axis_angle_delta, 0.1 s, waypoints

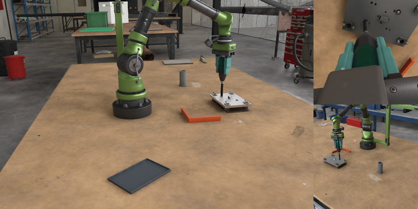R 419 38 917, 1 1 -100, 50 -87 0, 34. Camera -70 -1216 1199, 14 94 -32, 99 -15 -2

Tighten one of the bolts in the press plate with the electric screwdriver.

position: -0.1 0.0 -0.5; rotation: 0.01 -0.30 0.95 0.2; gripper: 0.0
